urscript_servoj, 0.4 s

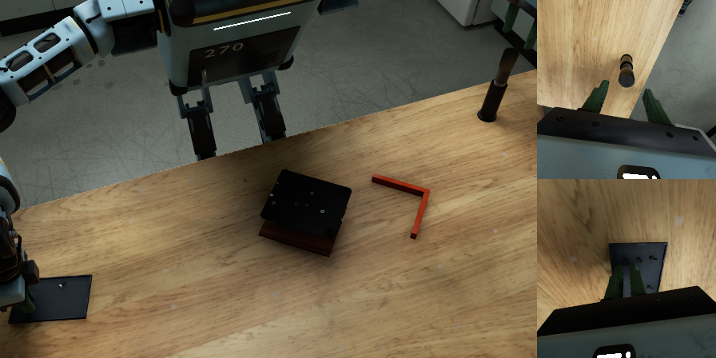R joints 92 72 -67 75 -97 84 96, 498 -581 29, 0 -1 -100, -100 7 0, 12. L joints 105 98 -54 105 -82 110 -76, 345 568 249, 0 0 -100, -100 -9 0, 60. Torso joints 356. Camera 1156 -321 1022, -61 22 -77, 35 94 -1
servoj([1.6074, 1.2567, -1.1661, 1.3131, -1.6981, 1.4595, 1.6830]) # right
rq_move(226) # right
servoj([1.8389, 1.7103, -0.9381, 1.8372, -1.4364, 1.9163, -1.3227]) # left
rq_move(115) # left
set_torso([0.356])

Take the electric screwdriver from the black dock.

servoj([1.7944, 1.7432, -0.9975, 1.8680, -1.4433, 1.8115, -1.3289]) # left
